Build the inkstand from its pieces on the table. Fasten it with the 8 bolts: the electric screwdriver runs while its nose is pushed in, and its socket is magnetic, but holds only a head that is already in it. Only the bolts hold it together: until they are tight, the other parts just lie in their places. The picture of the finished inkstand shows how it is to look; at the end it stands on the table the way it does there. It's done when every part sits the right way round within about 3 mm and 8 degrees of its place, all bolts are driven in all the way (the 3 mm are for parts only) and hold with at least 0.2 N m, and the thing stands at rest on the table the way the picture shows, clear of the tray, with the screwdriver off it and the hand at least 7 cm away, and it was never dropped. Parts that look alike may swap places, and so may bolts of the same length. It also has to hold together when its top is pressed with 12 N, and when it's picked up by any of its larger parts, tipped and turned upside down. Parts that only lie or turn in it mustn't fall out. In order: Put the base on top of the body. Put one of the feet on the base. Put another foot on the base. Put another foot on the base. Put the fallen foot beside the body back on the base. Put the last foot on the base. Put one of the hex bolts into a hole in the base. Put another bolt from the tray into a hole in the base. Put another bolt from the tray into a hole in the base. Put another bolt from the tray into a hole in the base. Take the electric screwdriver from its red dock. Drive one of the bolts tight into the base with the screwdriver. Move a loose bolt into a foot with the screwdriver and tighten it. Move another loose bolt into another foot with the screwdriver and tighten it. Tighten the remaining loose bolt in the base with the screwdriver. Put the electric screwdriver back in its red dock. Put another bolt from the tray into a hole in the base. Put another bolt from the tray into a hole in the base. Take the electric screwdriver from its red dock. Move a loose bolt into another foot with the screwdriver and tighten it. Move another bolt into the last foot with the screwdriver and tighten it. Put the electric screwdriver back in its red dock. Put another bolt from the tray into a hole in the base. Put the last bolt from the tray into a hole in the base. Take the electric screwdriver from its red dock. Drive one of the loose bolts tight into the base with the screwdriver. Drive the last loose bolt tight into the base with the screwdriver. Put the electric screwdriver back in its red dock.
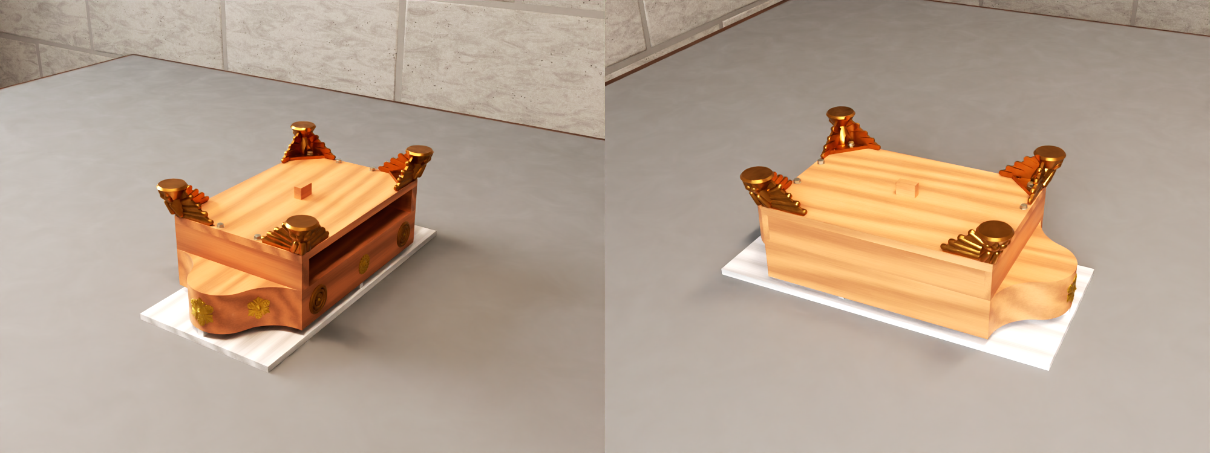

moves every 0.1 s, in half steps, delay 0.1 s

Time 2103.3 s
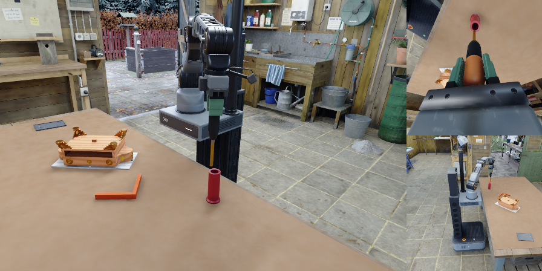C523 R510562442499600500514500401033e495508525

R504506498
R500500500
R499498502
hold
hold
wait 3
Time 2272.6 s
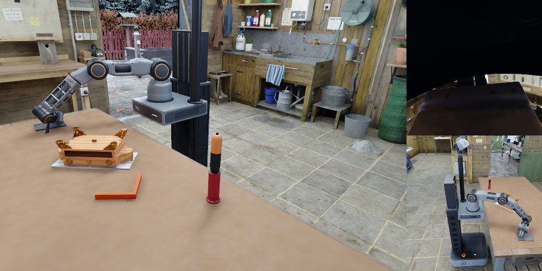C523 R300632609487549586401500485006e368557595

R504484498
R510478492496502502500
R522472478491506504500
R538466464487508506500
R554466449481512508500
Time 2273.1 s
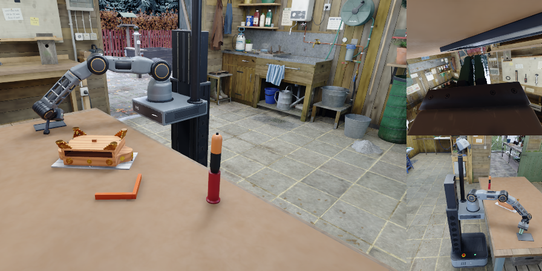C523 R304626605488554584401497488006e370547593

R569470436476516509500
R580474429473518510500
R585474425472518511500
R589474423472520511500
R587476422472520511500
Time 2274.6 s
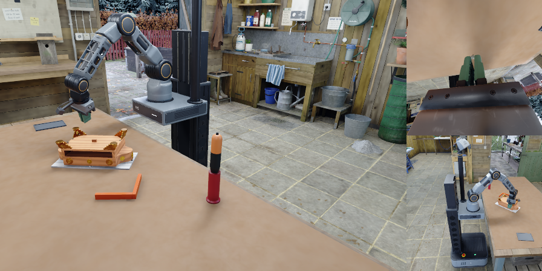C523 R369608547492595529414478546006e408503584

R586488416469520512500
R587488417471520513500
R586488416471518513500
R586488416469518512500
R583488417469518512500
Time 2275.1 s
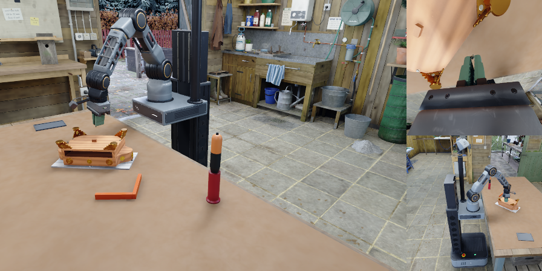C523 R391605526483598506426483565006e422499582

R584488418469520512500
R583492420470518510500
R578494425473516510500
R569500436476514509500
R557508448480512506500
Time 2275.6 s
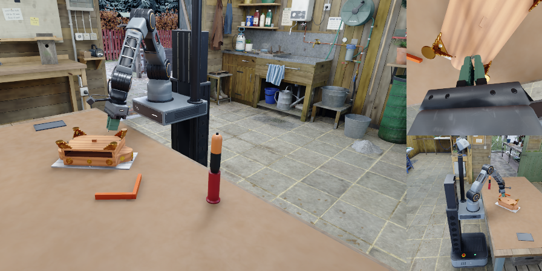C523 R411603506473595485438494579006e433501578

R539518465485508505500
R521526480492504502500
R511530490495502501500
R504530498
R502524501500500500500
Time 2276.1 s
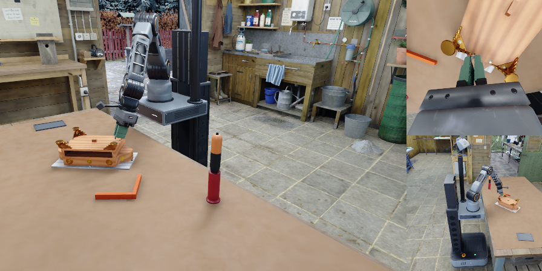C523 R417610501470593479442499581006e436505573

R499514502
R500508500
hold
hold
hold
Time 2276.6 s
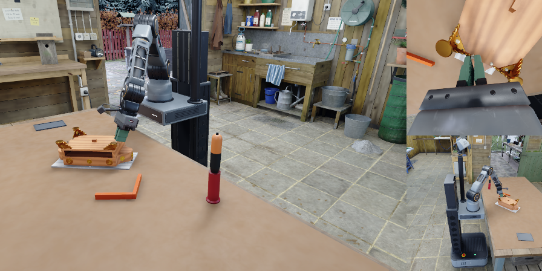C523 R417612501470593479442499581006e436506572

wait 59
R499502502
R501506503
R502508504
R502510504
R501508503
R500508500
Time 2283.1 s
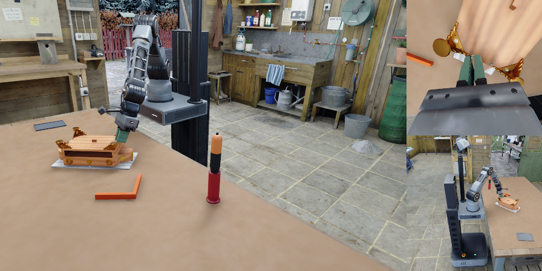C523 R418614502470593479442499581006e436506571

R500506500
R500504500
R499504502
R499506502
R499506502
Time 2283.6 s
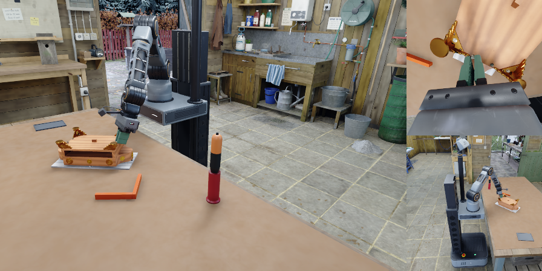C523 R418615502470593479442499581006e436507571

hold
hold
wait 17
R497500501500500500515
R497500501500500500505
hold
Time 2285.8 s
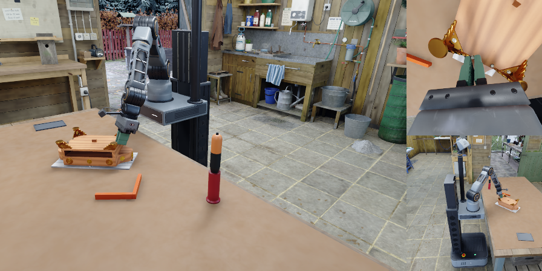C523 R418616502470593479442500581010e436507570

hold
R499502502
hold
hold
hold
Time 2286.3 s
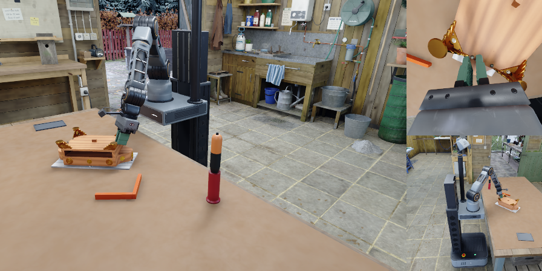C523 R418616502470593479442499581011e436507570

hold
hold
hold
hold
hold
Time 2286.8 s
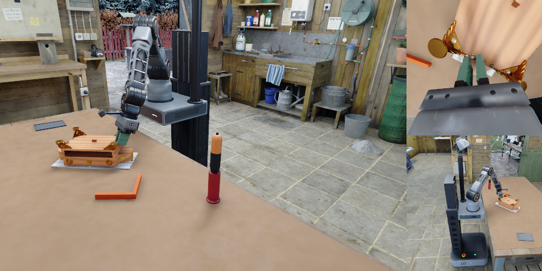C523 R418616502470593479442499581011e436507570

hold
hold
hold
hold
hold
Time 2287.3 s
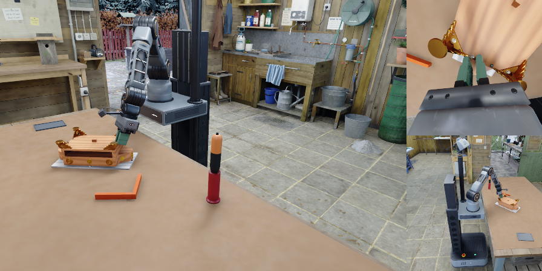C523 R418616502470593479442499581011e436507570

hold
hold
hold
hold
hold
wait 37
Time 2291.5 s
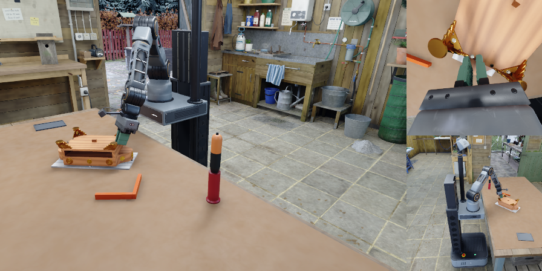C523 R418616502470593479442499581011e436507570

hold
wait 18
R500500500
R500496500
R499488502
R497474505500502500500
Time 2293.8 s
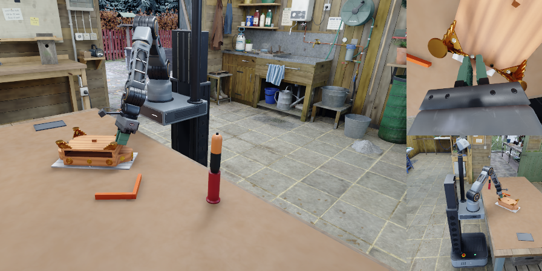C523 R418615502470593479442499581011e436507571

R493460512500504500500
R488446523501508498500
R484434535501512498500
R478424548502516497500
R474420559502518497500
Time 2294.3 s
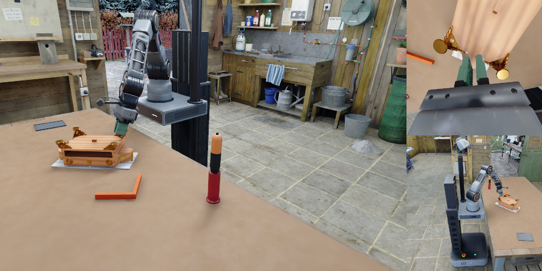C523 R415602508469593482447499585011e435497582

R471420567502520497500
R469420570502522497500
R467422574502524497500
R466424575503524495500
R467426578503524495500
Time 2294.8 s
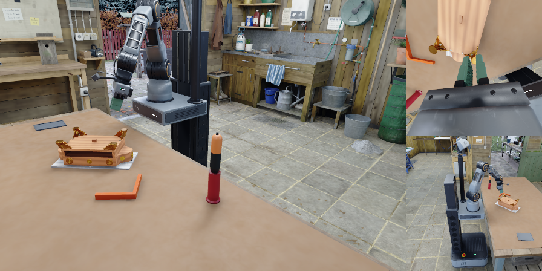C523 R407582526470595488464500593011e434486603

R466430580503526495500
R467436583503526495500
R469442579503524495500
R473450568502522497500
R479462555502518497500
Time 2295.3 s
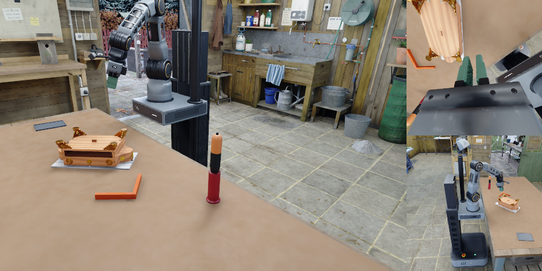C523 R399565546473596496485500599011e437482623

R486474538503512499500
R490484524503508499500
R496494511
R498498503
hold
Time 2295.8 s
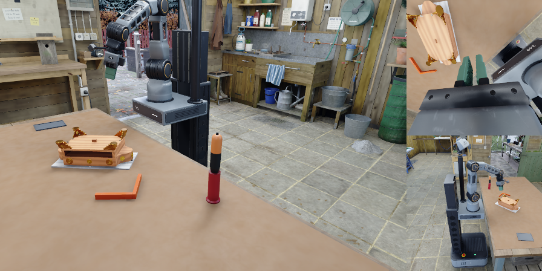C523 R396560553474597499493499600011e439482628

hold
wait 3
B500500501
R501500498 B498500505
R507500497500498500500 B496500511
R514500492500496500500 B493500520
